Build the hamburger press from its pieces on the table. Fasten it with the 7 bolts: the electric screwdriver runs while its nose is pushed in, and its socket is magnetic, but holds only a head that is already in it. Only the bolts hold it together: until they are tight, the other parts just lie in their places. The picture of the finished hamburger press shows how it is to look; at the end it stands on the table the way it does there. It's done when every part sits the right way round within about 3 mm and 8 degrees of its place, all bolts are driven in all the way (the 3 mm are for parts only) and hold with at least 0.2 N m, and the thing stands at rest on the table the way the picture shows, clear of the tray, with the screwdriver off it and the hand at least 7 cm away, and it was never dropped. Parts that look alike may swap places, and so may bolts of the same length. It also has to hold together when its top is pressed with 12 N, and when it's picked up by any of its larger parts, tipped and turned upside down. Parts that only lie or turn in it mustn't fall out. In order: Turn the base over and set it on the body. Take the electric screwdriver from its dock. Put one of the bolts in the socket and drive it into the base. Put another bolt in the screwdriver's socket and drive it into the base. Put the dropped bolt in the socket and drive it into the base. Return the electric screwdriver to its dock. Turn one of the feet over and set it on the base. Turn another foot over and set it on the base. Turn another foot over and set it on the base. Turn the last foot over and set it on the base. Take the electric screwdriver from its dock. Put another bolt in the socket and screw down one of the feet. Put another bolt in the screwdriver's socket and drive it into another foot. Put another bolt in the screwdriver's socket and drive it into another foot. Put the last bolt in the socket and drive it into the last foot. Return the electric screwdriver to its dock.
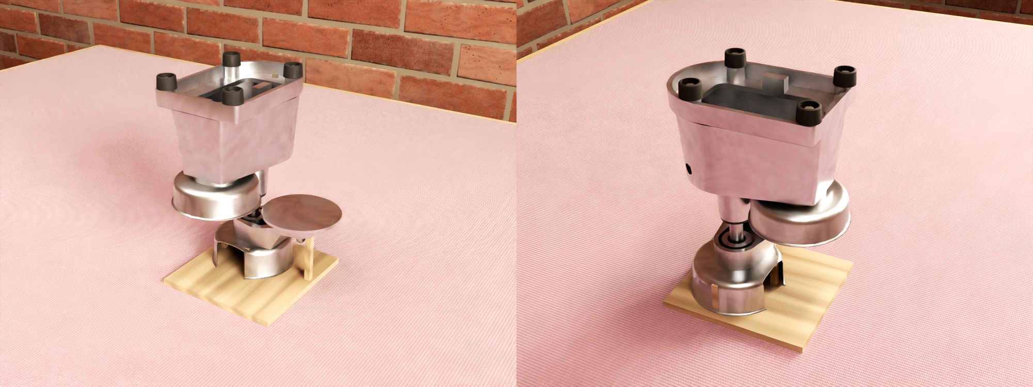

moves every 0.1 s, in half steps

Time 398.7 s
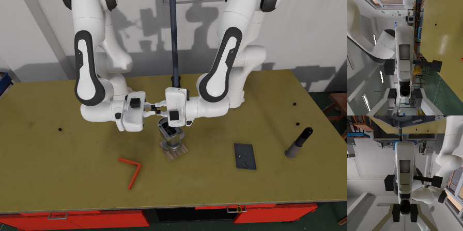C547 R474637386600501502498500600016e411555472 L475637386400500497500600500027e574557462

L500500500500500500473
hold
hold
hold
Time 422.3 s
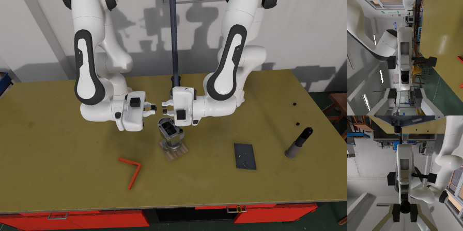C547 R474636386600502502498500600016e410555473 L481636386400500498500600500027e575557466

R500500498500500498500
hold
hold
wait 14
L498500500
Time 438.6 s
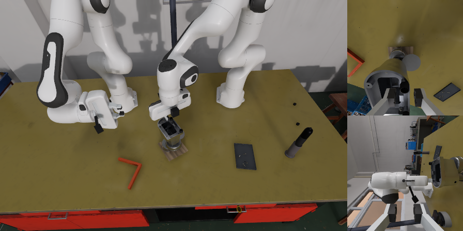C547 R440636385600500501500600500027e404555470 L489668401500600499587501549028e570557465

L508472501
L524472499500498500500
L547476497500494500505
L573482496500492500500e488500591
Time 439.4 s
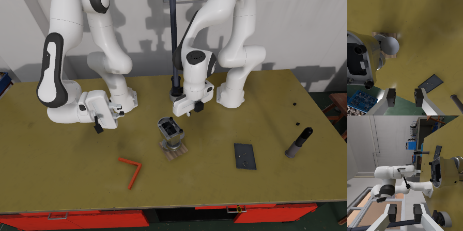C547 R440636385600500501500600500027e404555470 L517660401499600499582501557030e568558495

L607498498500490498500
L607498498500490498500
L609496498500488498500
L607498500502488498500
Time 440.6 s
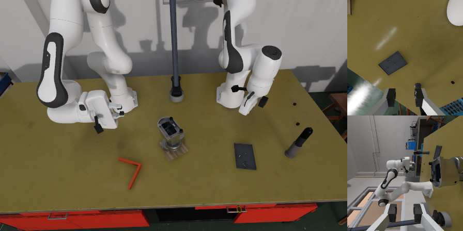C547 R440636385600500501500600500027e404555470 L581659403499600499567502575030e567563513

L609508518500486496500
L608512522502484496500
L606514524500484498500
L604518527500484498500
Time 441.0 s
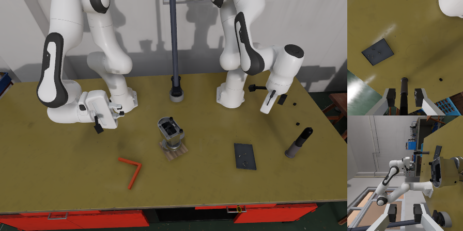C547 R440636385600500501500600500027e404555470 L603661407499600499558502581030e565563510

L601520529500484496500
L599522535502484496500
L596524539502484498500
L594530544500484498500
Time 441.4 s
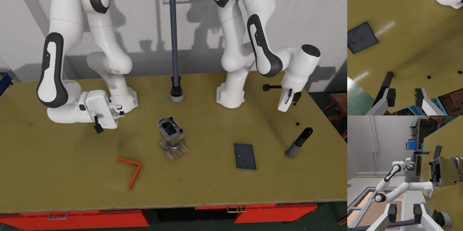C547 R440636385600500501500600500027e404555470 L625666415499600499548502588030e566560503

L591534548500484496500
L587536552502484496500
L585538554502486498500
L582542555500486498500
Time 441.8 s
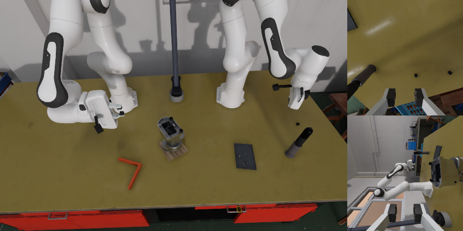C547 R440636385600500501500600500027e404555470 L643674426499600499539501592030e571557494

L580544559500486496500
L576546561502486496500
L574548562502486498500
L571552566500486498500
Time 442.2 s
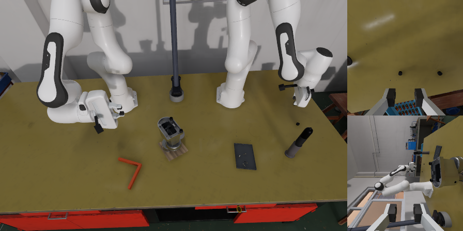C547 R440636385600500501500600500027e404555470 L658683438499600499529501596030e583555485

L569556568500486498500
L569560566502488498500
L569562566502488498500
L567560570502488498500
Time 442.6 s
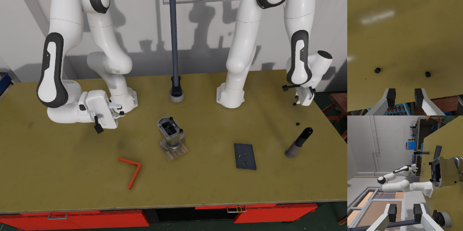C547 R440636385600500501500600500027e404555470 L672695452499600499521501598030e601556477

L563560569500490498500
L557558565500490498500
L550554556502492498500
L538548542502494498500e568530489
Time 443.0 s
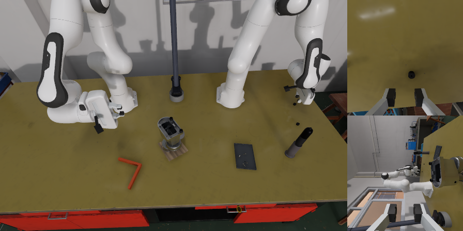C547 R440636385600500501500600500027e404555470 L683706464500600499515501599030e617562470

L525540527502496498500
L513528511
L506516503
L500508500
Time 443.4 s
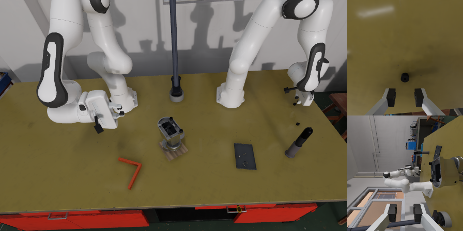C547 R440636385600500501500600500027e404555470 L686711467500600499513501599030e625566470

hold
hold
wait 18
L500502500
L500504500
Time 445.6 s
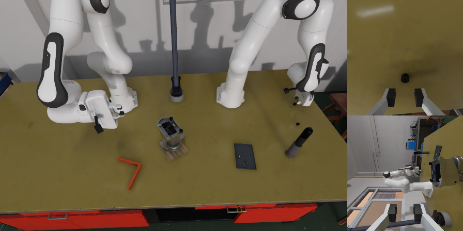C547 R440636385600500501500600500027e404555470 L686711467500600500513500599030e626566469

L500510500
L498518500
L498524500
L498524498
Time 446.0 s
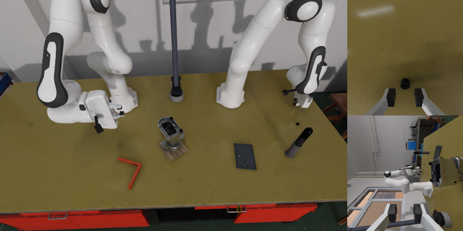C547 R440636385600500501500600500027e404555470 L686715467500600500513500599030e629568469

L500518500
L498514500
L500508500
hold
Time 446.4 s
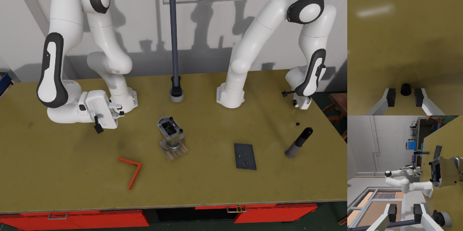C547 R440636385600500501500600500027e404555470 L685718467500600500513500599030e631570468

hold
hold
L500500500500500500470
hold
hold
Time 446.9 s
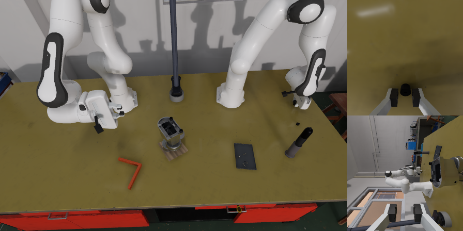C547 R440636385600500501500600500027e404555470 L685718467500600500513500599017e632570468

hold
hold
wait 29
R510500499 L500496500
R524500501 L500488500
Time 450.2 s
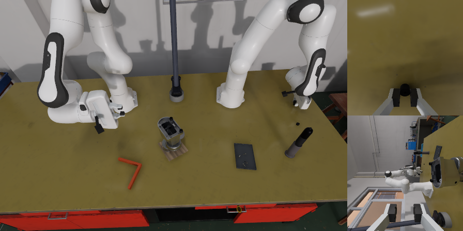C547 R442636385600500502500600500027e404555470 L685717467500600500513500599016e631570468

R548500503 L492476497500500502500
R566500503 L483466490500498504500
R586502501e525500511 L468456478501498510500
R599500501 L451450470500498516500
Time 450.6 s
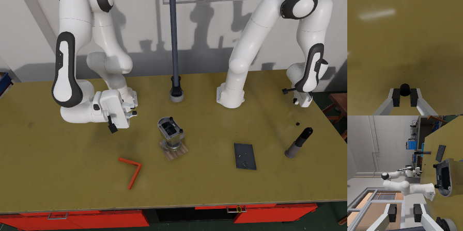C547 R456636386600500502500600500027e407555471 L680710464496600499512501599016e624565469

R606500502 L434446461500500520500
R606498502 L420446455499500524500
R604500503 L415446452499498526500
R596500504 L415446452499498526500
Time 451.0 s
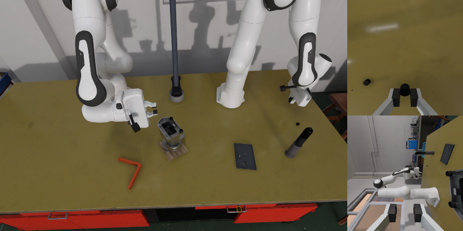C547 R478636386600500502500600500027e411555471 L664699455481598499510503599016e607558474

R580500505 L417446449501498528500
R562500501 L417448447501498528500
R540500500 L415452446499498528500
R522500500 L413456448499498528500
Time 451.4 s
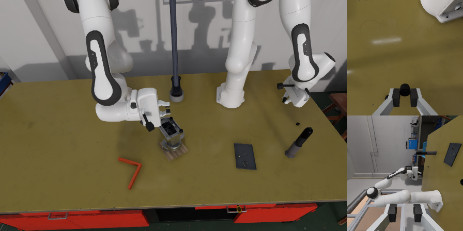C547 R490636386600500502500600500027e413555470 L647688444463593499508504600016e593555480

L411458448499498530500
R502500498500500502500 L411458448501498530500
L411458448501498528500
R500500500 L413458448501498528500
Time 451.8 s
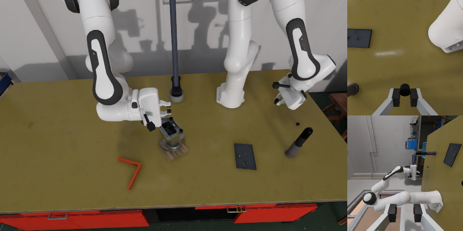C547 R490636386600500502500600500027e413555470 L629680433447585499505505600016e585555484

L413460450499498528500e479500504
L411464450499498530500
L411466450499498528500
L409466452501498528500
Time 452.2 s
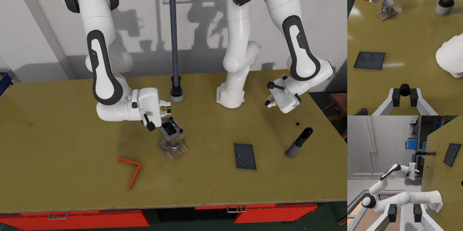C547 R490636386600500502500600500027e413555470 L610673423432573498503505600016e581555486

L407464454501498528500
L404462455499498528500
L404462455499498526500
L402464455501498526500
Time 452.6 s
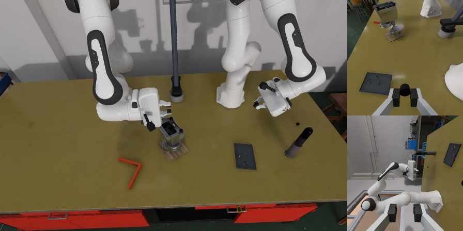C547 R490636386600500502500600500027e413555470 L593666415421562498502505600016e579555488

L404466457501498526500
L404468459499498524500
L404468461499498524500
L404468461501498524500
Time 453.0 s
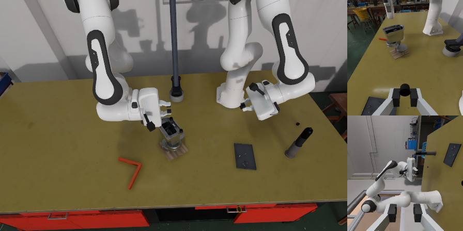C547 R490636386600500502500600500027e413555470 L570658406411546498500504600016e579555488

L404468461501498524500
L402466461501498524500
L401466463500498522500
L401466465500498522500
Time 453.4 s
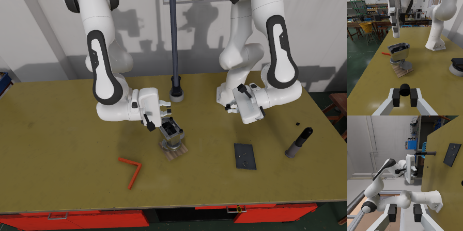C547 R490636386600500502500600500027e413555470 L550652398405532498499502600016e579555486

L401468469500498520500
L401470471502498520500
L398468473502498520500
L398468477502498520500
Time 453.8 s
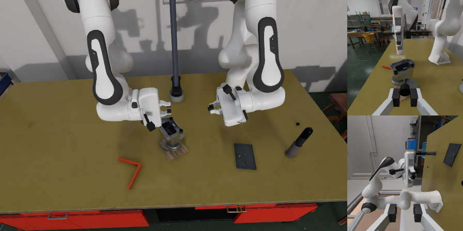C547 R490636386600500502500600500027e413555470 L529645393402518498499501600016e579555482

L398468477500498520500
L400468477500498520500
L402472479502498518500
L407476482502498514500
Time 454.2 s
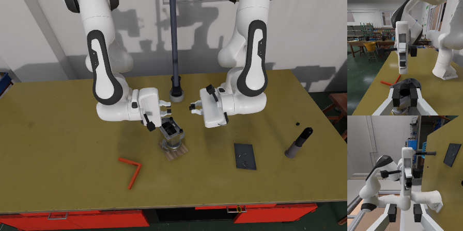C547 R490636386600501502499600500027e413555470 L509639388400506498498500600016e578555476

L423480486501498510500
L441484489499498508500
L462492494
L480496496
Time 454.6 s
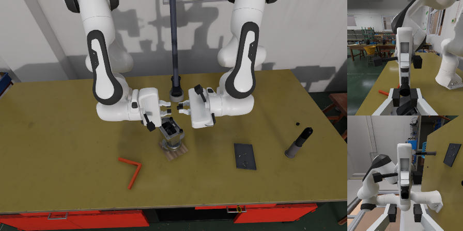C547 R490636386600500502500600500027e413555470 L498636387400501498498500600016e577555472

L492498497
hold
hold
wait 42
R504500500
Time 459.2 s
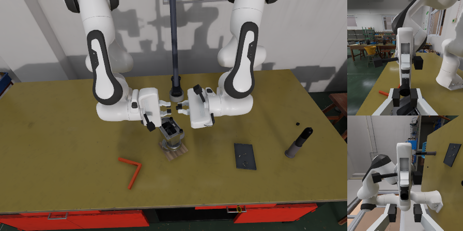C547 R490636386600500502500600500027e413555470 L497636386400501497497500600016e577555472

R510500499
R518498498
R522498498
R522500498
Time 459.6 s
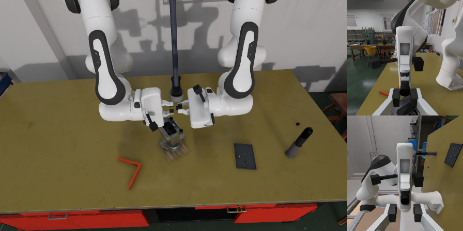C547 R493636386600500502500600500027e413555469 L497636386400501497497500600016e577555472

R518500500
R512500499
hold
R502500498
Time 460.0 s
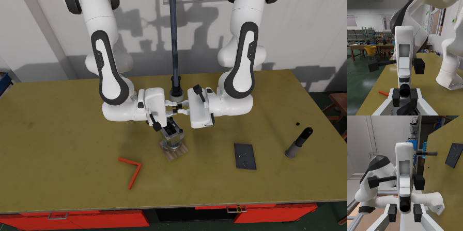C547 R496636386600500502500600500027e414555468 L497636386400501497497500600016e577555472

R502500500500500500473
hold
hold
hold
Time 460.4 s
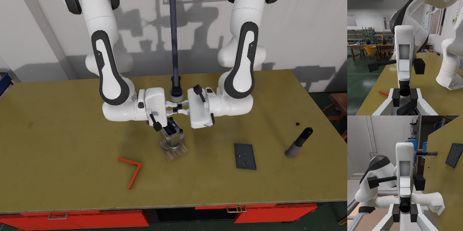C547 R496636386600500502500600500016e414555468 L497636386400501497497500600016e577555472

hold
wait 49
L500500500500500500515
L500500500500500500511
hold
